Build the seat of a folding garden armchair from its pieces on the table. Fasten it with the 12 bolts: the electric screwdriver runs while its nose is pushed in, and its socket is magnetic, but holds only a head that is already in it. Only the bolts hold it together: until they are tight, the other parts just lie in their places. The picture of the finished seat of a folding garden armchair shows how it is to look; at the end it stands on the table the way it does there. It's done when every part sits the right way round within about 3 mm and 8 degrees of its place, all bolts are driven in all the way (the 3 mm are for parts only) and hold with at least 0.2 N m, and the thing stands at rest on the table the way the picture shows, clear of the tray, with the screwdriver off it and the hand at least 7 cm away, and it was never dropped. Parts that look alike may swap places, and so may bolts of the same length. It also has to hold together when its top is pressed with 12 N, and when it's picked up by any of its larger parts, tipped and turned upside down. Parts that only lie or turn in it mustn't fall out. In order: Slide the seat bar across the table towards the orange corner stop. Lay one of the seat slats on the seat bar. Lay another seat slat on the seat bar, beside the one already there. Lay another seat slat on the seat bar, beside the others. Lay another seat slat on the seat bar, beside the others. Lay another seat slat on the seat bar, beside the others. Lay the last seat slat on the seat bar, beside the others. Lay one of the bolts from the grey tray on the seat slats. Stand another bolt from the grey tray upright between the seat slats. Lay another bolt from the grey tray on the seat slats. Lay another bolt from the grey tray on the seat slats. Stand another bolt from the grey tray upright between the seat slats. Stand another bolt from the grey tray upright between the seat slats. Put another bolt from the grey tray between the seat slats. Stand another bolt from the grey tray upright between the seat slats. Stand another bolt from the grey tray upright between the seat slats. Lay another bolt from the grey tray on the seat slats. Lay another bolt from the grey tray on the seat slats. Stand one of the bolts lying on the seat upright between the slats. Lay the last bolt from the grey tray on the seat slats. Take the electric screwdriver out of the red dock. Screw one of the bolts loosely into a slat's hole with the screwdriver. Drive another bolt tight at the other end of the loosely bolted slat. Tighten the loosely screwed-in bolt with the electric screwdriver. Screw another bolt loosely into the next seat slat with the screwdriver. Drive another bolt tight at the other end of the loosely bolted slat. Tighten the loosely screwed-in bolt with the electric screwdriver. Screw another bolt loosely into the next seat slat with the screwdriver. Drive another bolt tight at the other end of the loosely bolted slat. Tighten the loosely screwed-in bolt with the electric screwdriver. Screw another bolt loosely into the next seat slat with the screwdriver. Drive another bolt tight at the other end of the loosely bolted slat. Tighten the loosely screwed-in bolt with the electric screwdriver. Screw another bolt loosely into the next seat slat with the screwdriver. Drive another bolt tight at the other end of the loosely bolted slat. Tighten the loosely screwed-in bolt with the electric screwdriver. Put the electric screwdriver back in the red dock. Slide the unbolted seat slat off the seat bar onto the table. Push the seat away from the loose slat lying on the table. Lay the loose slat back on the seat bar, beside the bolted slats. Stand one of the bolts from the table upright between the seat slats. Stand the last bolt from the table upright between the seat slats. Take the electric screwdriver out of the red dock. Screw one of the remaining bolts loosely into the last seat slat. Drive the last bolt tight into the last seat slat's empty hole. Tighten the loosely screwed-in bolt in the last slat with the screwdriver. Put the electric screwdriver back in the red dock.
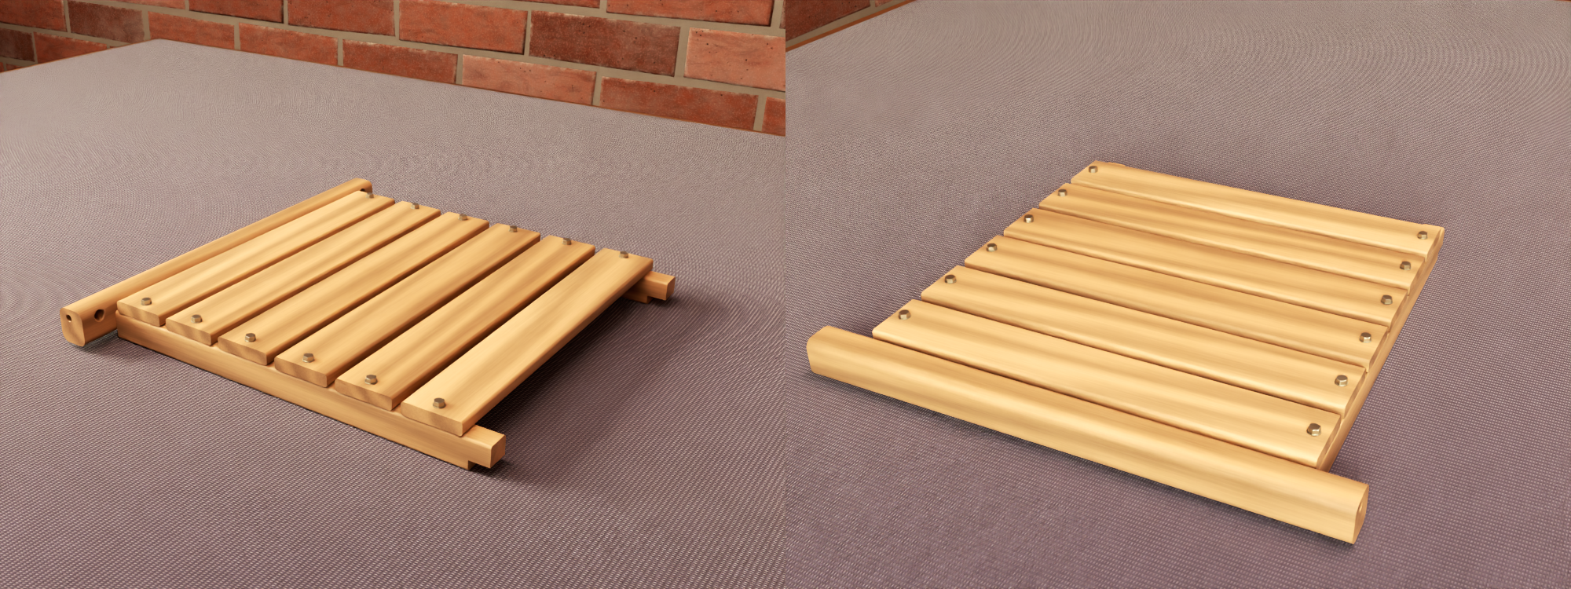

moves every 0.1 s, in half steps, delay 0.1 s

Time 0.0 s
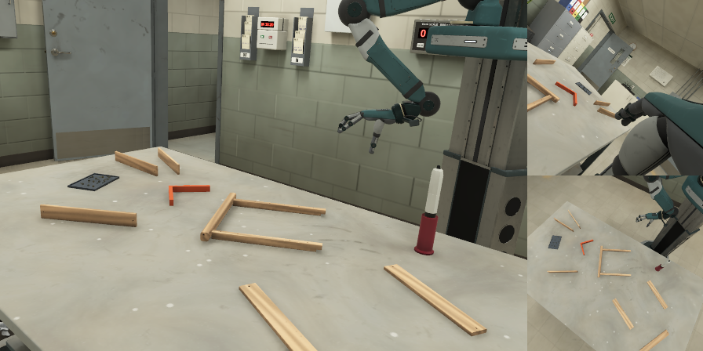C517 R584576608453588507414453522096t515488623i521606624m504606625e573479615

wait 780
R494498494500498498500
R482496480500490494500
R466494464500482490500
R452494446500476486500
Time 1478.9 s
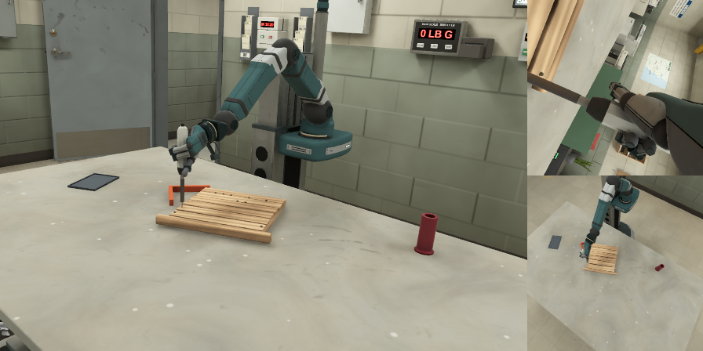C517 R443583548410535473524489404000t565596579i521532568m504534561e524514649

hold
hold
R500504500
hold
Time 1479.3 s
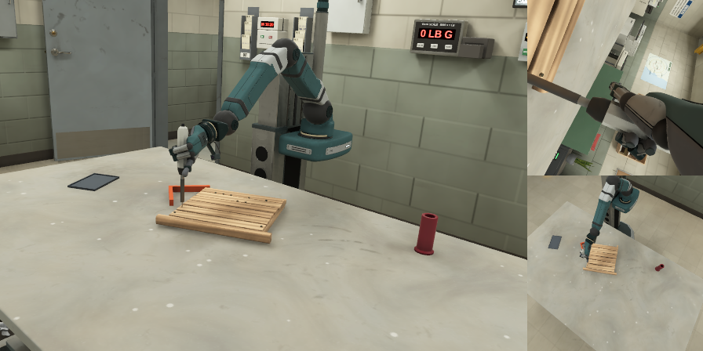C517 R443583548410535473524489404000t565596579i521532568m504534561e524514648

hold
hold
hold
hold
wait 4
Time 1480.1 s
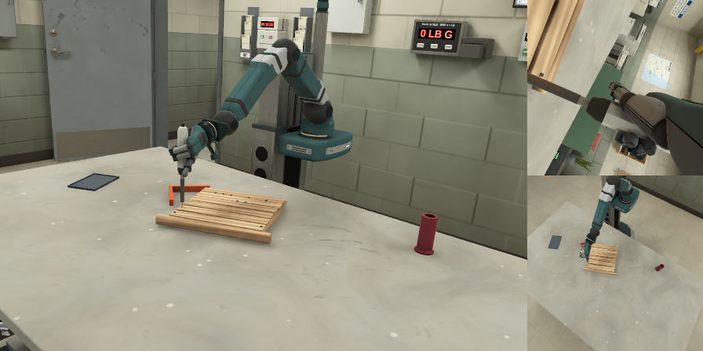C517 R443583548410535473524489404000t565596579i521532568m504534561e524514648

hold
hold
hold
hold
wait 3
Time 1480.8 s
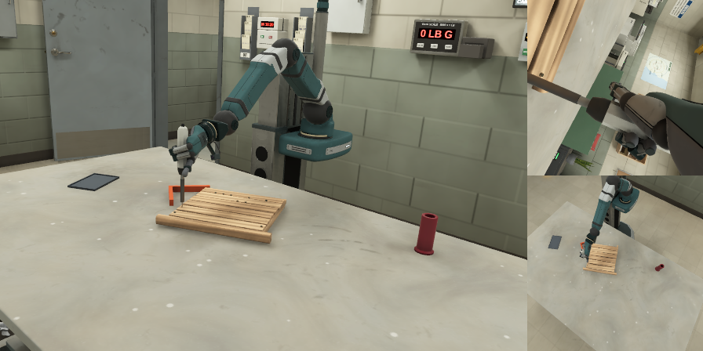C517 R443583548410535473524489404000t565596579i521532568m504534561e524514648

hold
hold
hold
hold
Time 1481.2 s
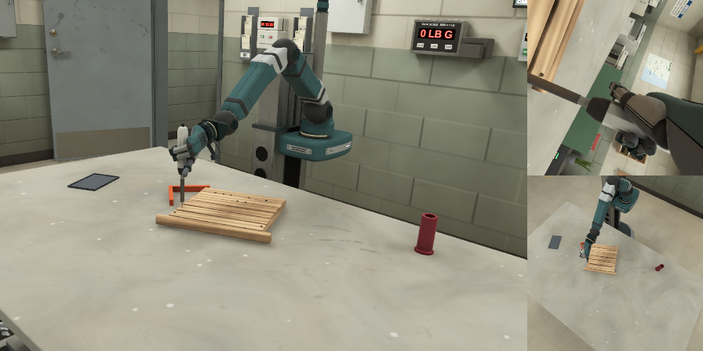C517 R443583548410535473524489404000t565596579i521532568m504534561e524514648

hold
hold
hold
hold
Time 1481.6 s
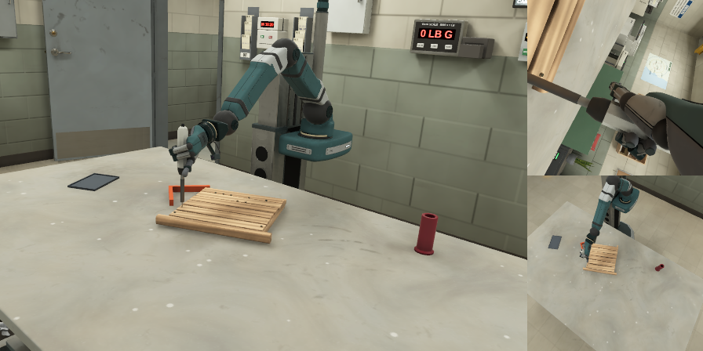C517 R443583548410535473524489404000t565596579i521532568m504534561e524514648

hold
hold
hold
hold
hold
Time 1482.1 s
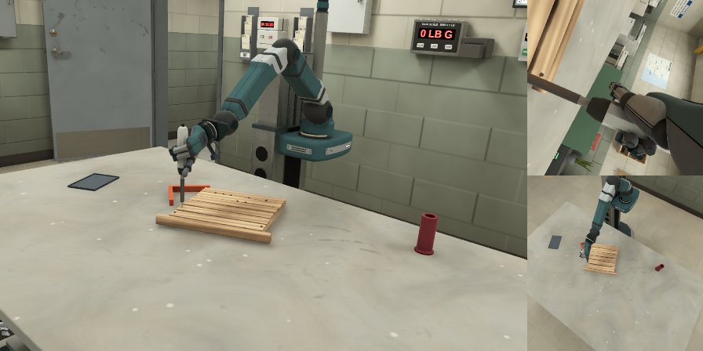C517 R443583548410535473524489404000t565596579i521532568m504534561e524514648

hold
hold
hold
hold
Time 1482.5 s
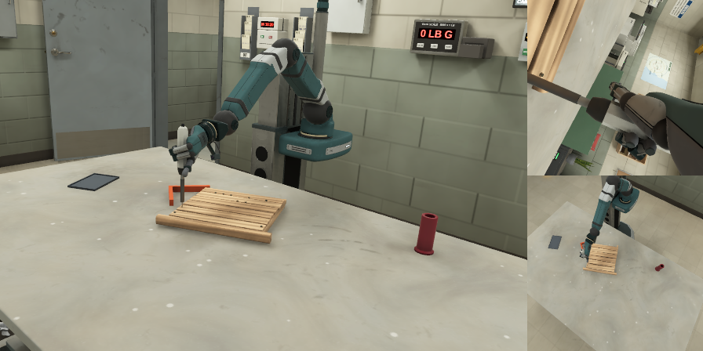C517 R443583548410535473524489404000t565596579i521532568m504534561e524514648

hold
hold
hold
hold
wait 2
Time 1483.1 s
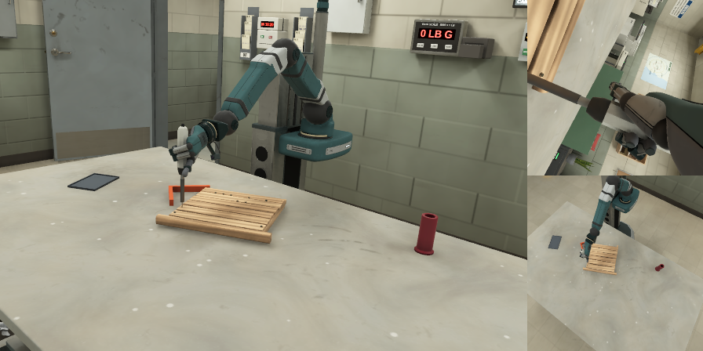C517 R443583548410535473524489404000t565596579i521532568m504534561e524514648

hold
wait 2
R500502500
R500500500
R500496500
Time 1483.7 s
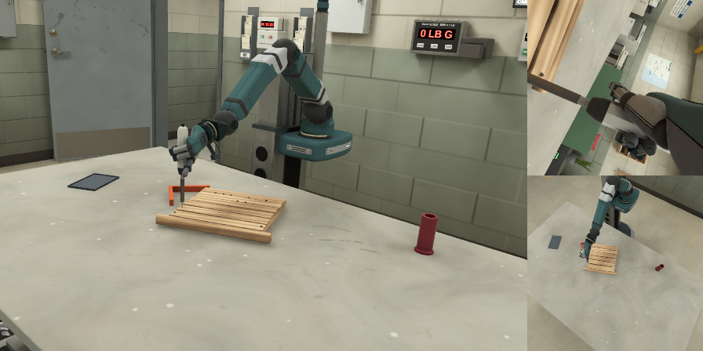C517 R443583548410535473524489404000t565596579i521532568m504534561e524514648

R500494500
R498494500
R498496498
hold
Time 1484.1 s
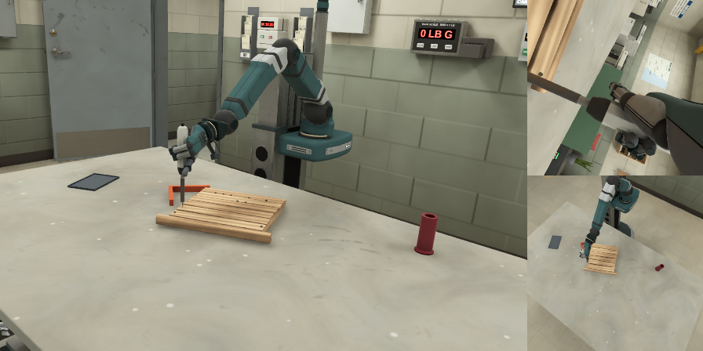C517 R443583548410535473524489404000t565596579i521532568m504534561e524514649

hold
hold
hold
hold
hold
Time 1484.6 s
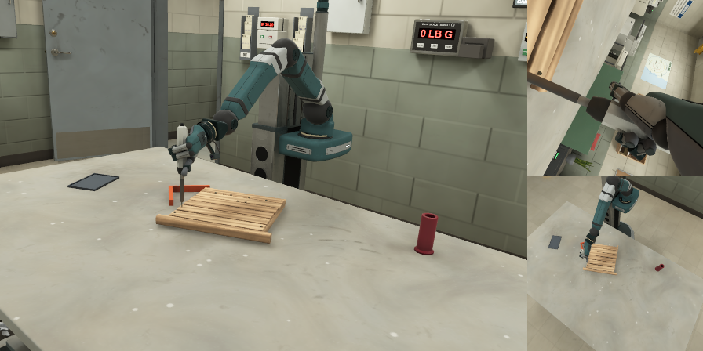C517 R443583547410535473524489404000t565596579i521532568m504534561e524514648

hold
R500498502
hold
hold
hold
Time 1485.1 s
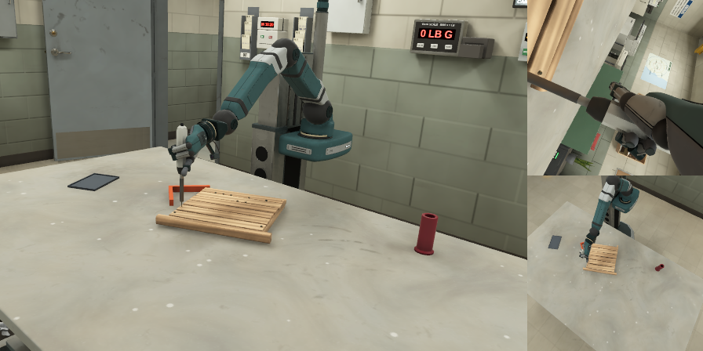C517 R443582548410535474524489404000t565596579i521532568m504534561e524514649

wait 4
R502498502
hold
hold
R502498500
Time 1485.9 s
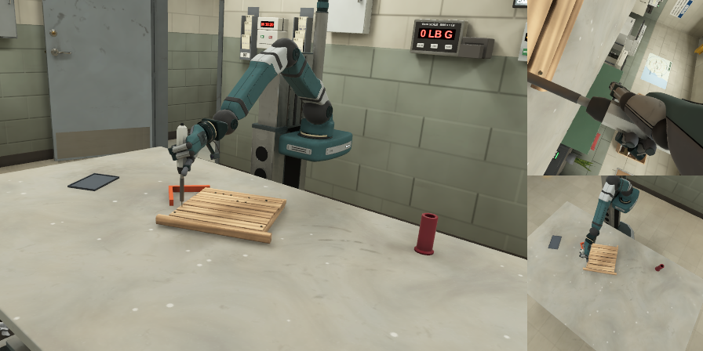C517 R443582548410535474524489404000t565596579i521532568m504534561e524514649

hold
hold
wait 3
R500500498
hold
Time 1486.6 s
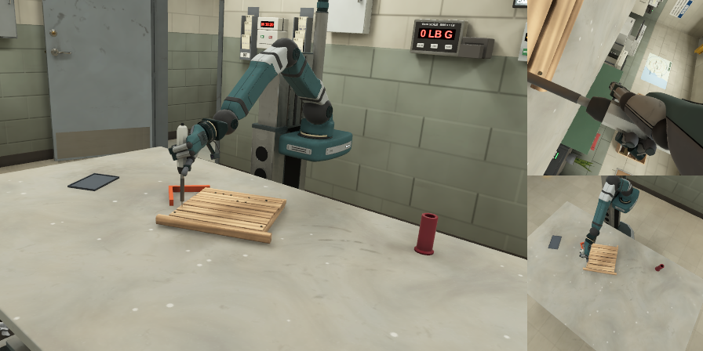C517 R443582548410535473524489404000t565596579i521532568m504534561e524514649

hold
hold
hold
hold
hold
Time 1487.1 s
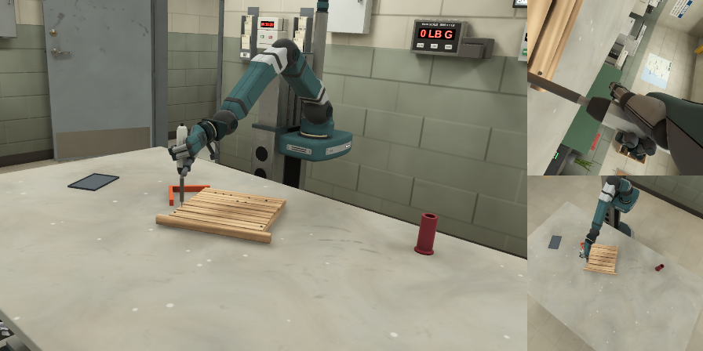C517 R443583547410535473524489404000t565596579i521532568m504534561e524514648

hold
R502500502
hold
R502502500
hold
R500502498
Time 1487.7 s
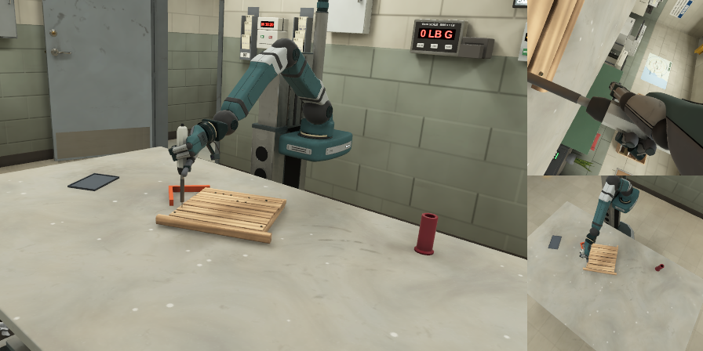C517 R443583548410535473524489404000t565596579i521532568m504534561e524514648

R500502500
hold
hold
R502500500
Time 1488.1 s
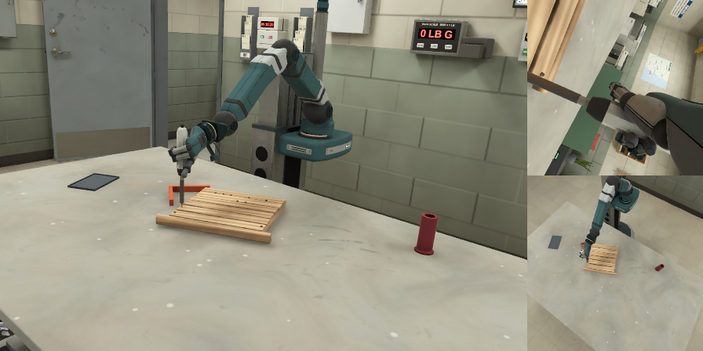C517 R443584547410535473524489404000t565596579i521532568m504534561e524515648

hold
hold
hold
hold
hold
